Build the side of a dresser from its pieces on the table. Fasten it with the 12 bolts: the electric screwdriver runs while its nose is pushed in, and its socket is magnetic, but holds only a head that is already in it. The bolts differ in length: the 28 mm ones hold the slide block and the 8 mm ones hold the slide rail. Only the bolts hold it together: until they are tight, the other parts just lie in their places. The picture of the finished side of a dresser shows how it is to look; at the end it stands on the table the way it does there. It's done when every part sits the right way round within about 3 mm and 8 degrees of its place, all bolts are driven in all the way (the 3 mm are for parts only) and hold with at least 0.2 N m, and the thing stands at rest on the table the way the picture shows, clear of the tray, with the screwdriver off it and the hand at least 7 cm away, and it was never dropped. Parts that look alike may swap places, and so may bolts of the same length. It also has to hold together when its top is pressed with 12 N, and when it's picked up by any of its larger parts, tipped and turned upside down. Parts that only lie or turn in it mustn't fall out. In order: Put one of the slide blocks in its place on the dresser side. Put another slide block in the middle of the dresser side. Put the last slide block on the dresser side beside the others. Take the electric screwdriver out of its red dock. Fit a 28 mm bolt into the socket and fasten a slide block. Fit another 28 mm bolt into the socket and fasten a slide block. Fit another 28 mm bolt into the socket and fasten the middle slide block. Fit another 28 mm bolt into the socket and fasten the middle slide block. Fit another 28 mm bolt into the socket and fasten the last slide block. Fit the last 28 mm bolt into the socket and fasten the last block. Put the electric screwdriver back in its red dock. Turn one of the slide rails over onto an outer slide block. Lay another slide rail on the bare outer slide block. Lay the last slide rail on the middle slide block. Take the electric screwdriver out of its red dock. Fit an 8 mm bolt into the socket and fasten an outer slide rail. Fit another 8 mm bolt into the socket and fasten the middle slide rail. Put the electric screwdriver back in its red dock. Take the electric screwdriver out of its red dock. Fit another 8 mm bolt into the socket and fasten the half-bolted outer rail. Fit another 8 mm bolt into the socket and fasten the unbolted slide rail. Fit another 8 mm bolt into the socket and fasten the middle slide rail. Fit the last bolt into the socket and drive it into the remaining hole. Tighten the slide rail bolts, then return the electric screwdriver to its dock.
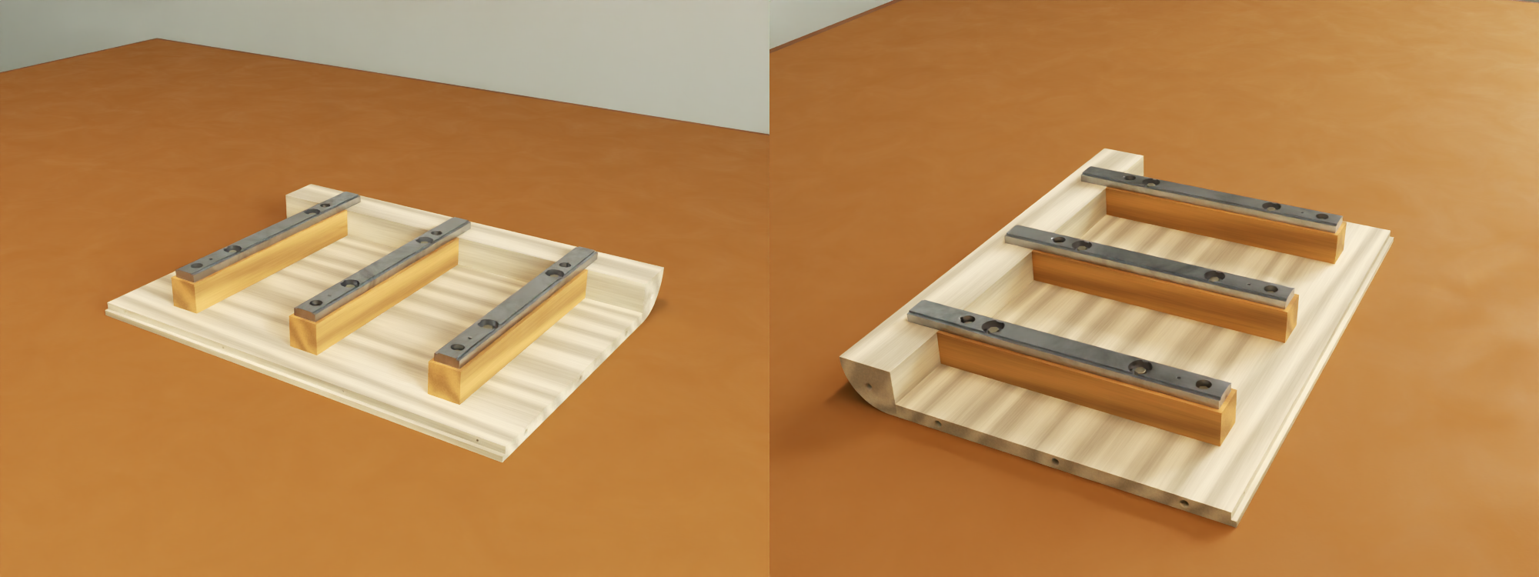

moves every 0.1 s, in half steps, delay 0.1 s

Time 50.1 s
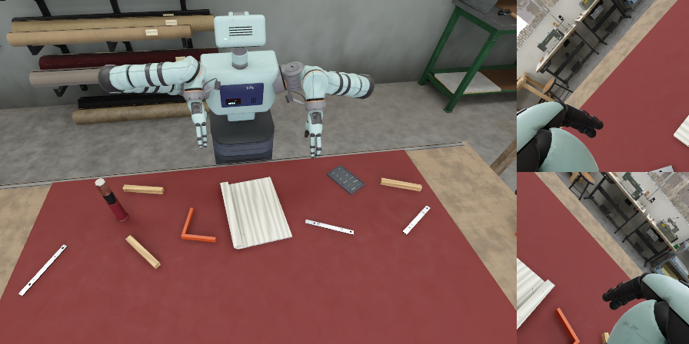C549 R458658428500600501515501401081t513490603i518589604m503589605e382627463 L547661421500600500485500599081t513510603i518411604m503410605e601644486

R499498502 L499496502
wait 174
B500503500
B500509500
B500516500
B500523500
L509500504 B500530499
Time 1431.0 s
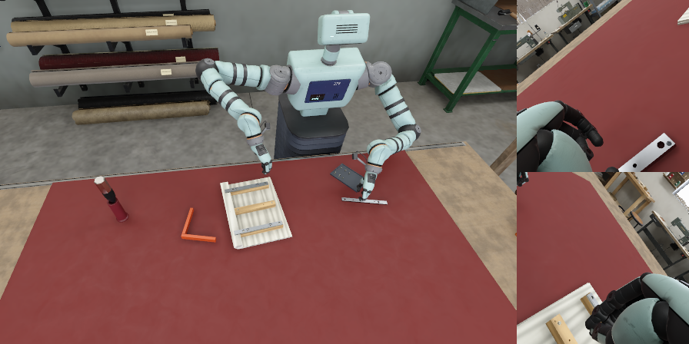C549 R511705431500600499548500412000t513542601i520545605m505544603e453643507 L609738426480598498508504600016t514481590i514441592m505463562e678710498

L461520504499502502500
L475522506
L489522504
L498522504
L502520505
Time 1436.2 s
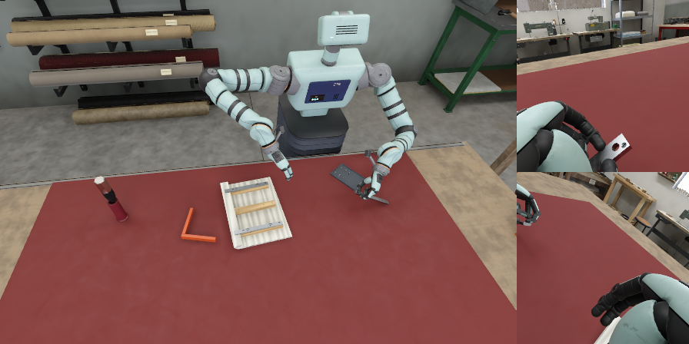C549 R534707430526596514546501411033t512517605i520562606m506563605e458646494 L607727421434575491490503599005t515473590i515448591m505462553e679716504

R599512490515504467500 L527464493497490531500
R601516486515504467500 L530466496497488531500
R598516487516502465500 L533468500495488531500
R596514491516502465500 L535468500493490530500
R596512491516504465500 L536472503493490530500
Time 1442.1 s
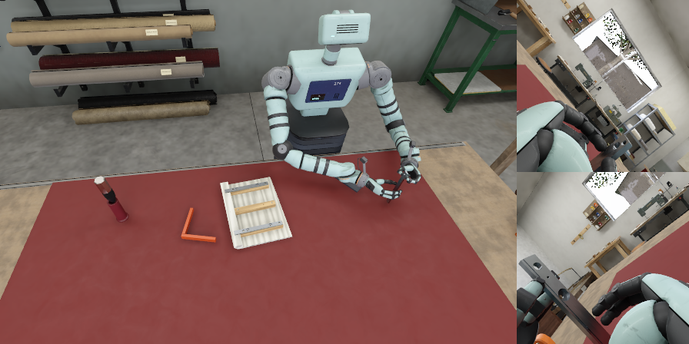C549 R643721424600501503503498400034t513516604i520563605m506563605e531715472 L643703424413480455454500589004t515472590i515448592m505462553e680730535

hold
hold
Lt500494498i502508495
hold
hold
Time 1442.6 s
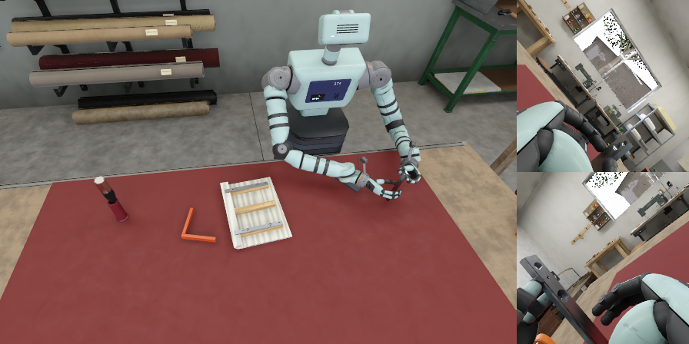C549 R643721424600501503503498400034t513516604i520563605m506563605e531715472 L643703424413480455454500589004t515473591i515449591m505462553e680730535

hold
hold
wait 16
Lt500493497
hold
hold
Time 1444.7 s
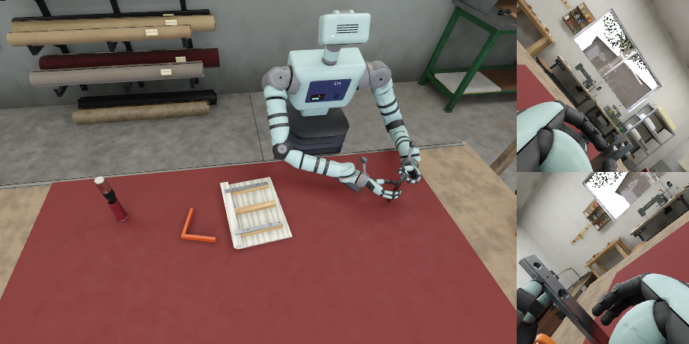C549 R643721424600501503503498400034t512516604i520563605m506563605e531715472 L643703424413480455454500589004t515472590i516449591m505462553e680730535

R497496501503494499500
R496496500504488500500
R496496500504486500500
R497496503503486497500
R497496503503492499500
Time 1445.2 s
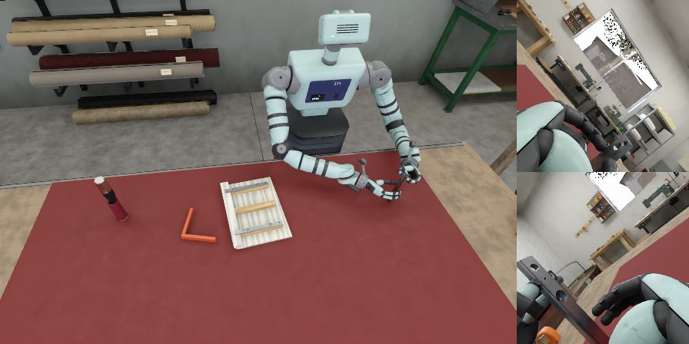C549 R643721424599501510510500401034t513516604i520563605m506563605e530714471 L643703424413480455454500589004t515472590i516449591m505462553e680730535

hold
R497496503
Rt500501500i500499500m500499500
Rt500502500i500497500m500497500
Rt501506499m500497499
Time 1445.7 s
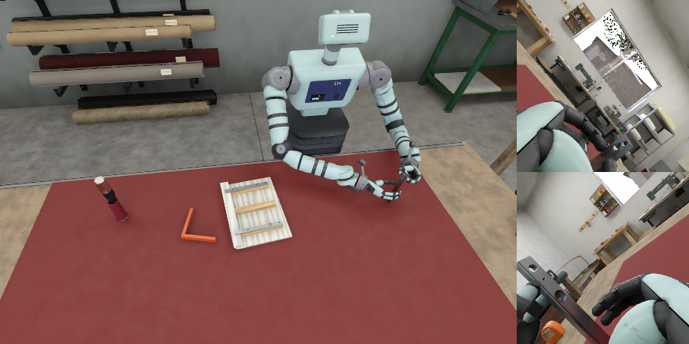C549 R643721424599500514514502401033t513517604i520562605m505563605e530715472 L643703424413480455454500589004t515472590i516449591m505462553e680730535

Rt501514497i499494499m500494498
Rt502520495i499491498m500491497
Rt501517495i499491498m499491498
Rt501512496i499493498m499493498
Ri499493498m500493498
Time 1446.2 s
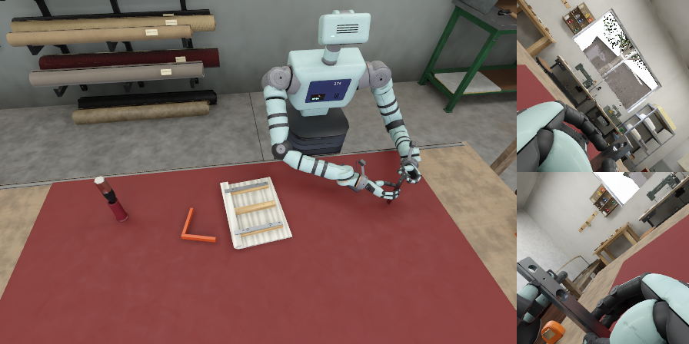C549 R643721424599500514514502401012t513530602i519555604m505555604e530715472 L643703424413480455454500589004t515472590i516449591m505462553e680730535

Rt501512496m500493498
Ri500493498m500492498
Rt501513496
Rt501514495i499493498
Ri499492498m499492497
Rt502515495 Lt501494498
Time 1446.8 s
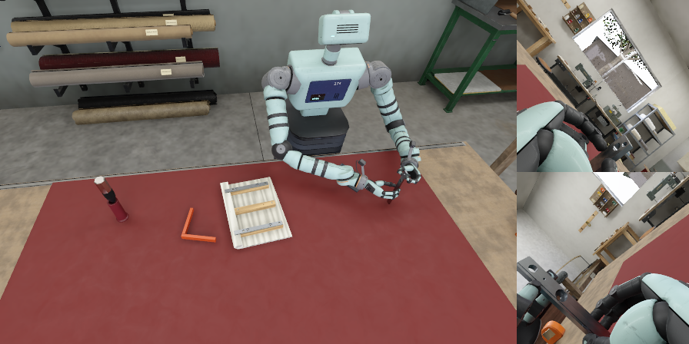C549 R643721424599500514514502401012t513530603i520554604m505554604e530715472 L643703424413480455454500589004t515472590i516449591m505462553e680730535

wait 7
Rt501515494
hold
hold
Lt501496499i501505497
Lt500499500i500501500
Lt500501500i500499500
Lt500502500i500498500
Ri499492498 Lt500503500i500498499
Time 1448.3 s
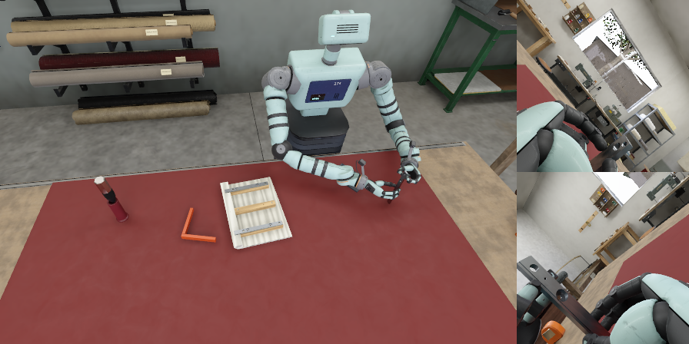C549 R643721424599500514514502401012t513530603i520554605m505554604e530715472 L643703424413480455454500589005t515473591i516448592m505462553e680730535

Lt500503500i500497500
Rt502515494 Lt499507500i499493500m500501504
Lt499507500i498494500m500502506
Lm500501506
Li499498500m500500505
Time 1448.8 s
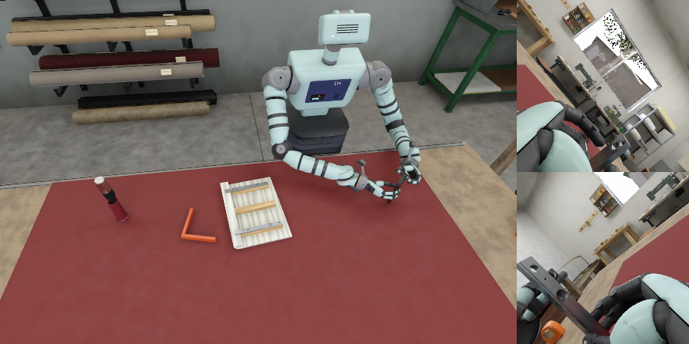C549 R643721424599500514514502401012t513530603i520554605m505554604e530715472 L643703424413480455454500589014t514480590i515441591m505463556e680730535

Lm500499504
hold
Lm500500502
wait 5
L498496504
L506498507
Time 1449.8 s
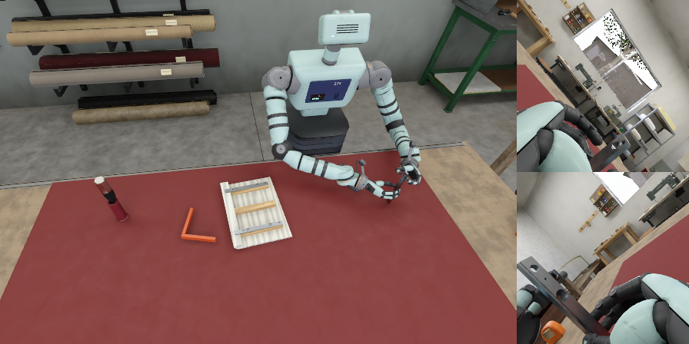C549 R643721424599500514514502401012t513530603i520554605m505554604e530715472 L643703424413480455454500589018t514482590i514439591m505464562e680730535

L517500512
L530502520
L542504528
R499492502m501491497 L546504529501500498500
R499486502 L545504527502502495500
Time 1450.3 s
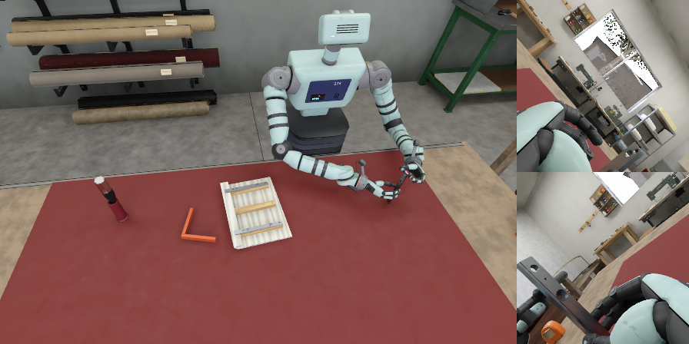C549 R643721424599500514514502401012t513530603i520554605m505554604e530715472 L650705428413480455454500589018t514482590i514439591m505464562e679731540

R497468501 L538504524506506487500
R493450501t502516494m499492497 L528500521509508480500
R477444496498498505500 L520494518512510474500
R458446490497498512500 L514492517513512471500
R436464482496498518500 L511490518512514468500
